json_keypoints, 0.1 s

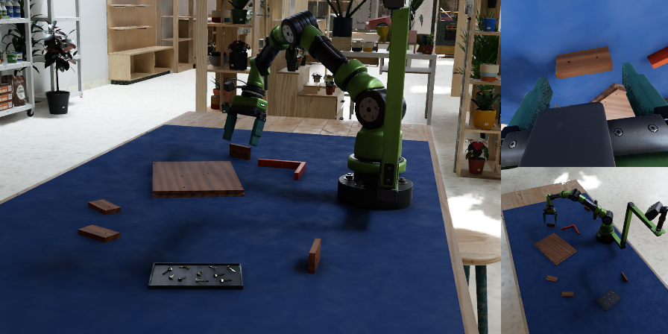R 398 -336 57, 17 31 -94, -87 50 0, 94. Camera -34 1545 434, 20 -95 -23, -98 -21 2
{"arm": {"points": [377.6, -373.4, 168.8, 447.8, -364.7, 56.4, 349.0, -308.0, 56.8]}}

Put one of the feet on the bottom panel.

{"arm": {"points": [358.9, -401.7, 148.6, 444.5, -368.7, 52.5, 345.7, -311.9, 51.6]}}
